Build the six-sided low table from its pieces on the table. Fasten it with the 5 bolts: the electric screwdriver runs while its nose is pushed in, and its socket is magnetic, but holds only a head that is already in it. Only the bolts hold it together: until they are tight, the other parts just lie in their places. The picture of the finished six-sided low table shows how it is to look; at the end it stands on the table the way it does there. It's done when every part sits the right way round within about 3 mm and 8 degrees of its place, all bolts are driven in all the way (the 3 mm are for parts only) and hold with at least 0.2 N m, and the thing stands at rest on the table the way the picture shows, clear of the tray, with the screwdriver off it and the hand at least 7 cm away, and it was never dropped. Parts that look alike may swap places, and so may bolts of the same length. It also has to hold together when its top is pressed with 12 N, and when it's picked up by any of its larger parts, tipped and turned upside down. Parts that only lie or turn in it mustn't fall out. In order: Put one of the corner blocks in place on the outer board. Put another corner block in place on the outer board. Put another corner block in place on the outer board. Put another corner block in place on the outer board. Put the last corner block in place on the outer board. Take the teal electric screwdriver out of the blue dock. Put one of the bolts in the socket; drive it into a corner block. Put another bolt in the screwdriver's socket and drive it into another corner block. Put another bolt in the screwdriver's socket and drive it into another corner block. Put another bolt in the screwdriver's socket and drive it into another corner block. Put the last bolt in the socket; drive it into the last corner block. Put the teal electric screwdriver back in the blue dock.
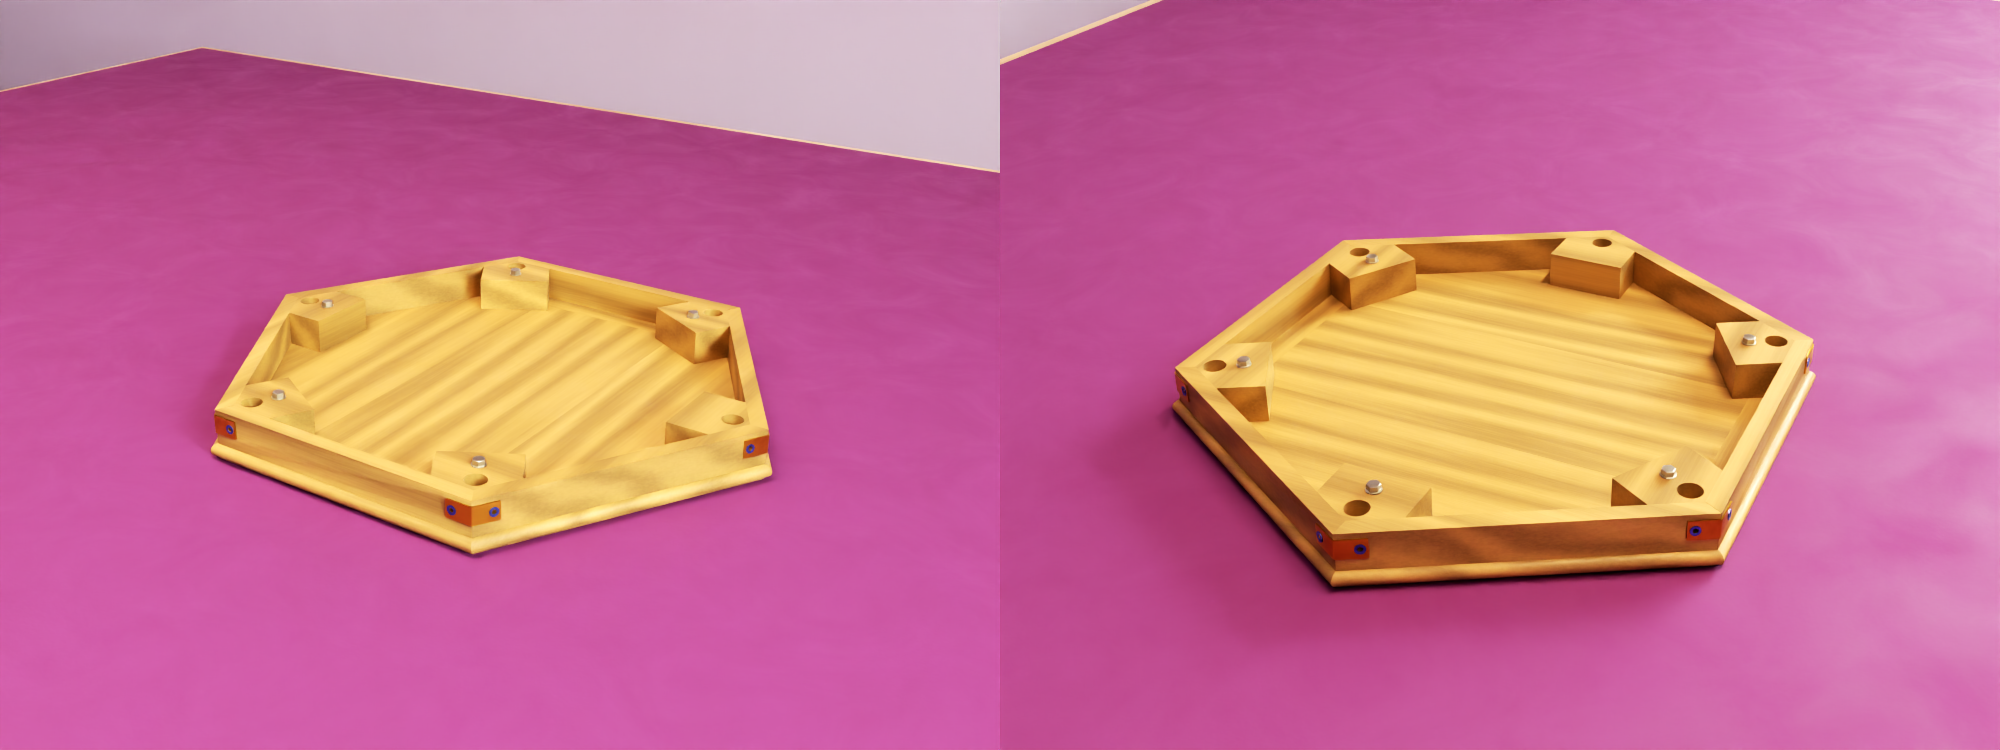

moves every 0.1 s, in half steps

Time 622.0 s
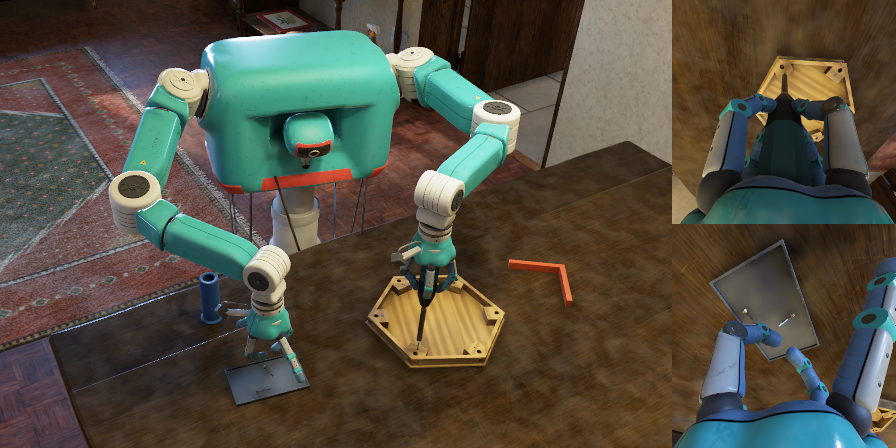C536 R472766502501600500575500566012t500488611i596500609m500512611r404500608e409700535 L548731515501600501401501513026t500520621i519500622m500480622r480500622e582677578

L499500502i460497466m500542465r541497465
L497500503i460497466r541497465
L499502504i460497466r541497465
L499504502i460497466r541497465
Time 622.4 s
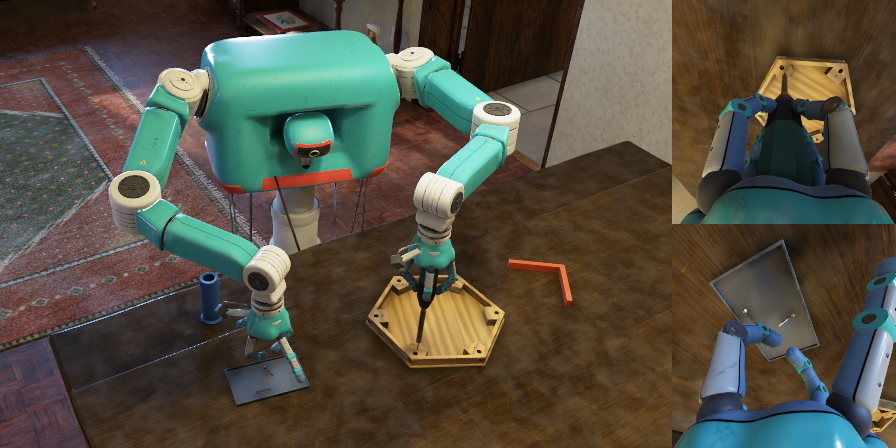C536 R472766502501600500575500566012t500488611i596500609m500512611r404500608e409700535 L548732515501600501401501513026t500520621i519500622m500480622r480500622e583678578

L499504502i460497466r541497465
L499504504i460497466m500542464r541497465
L499506504i460497466r541497465
L499506502i460497466r541497465
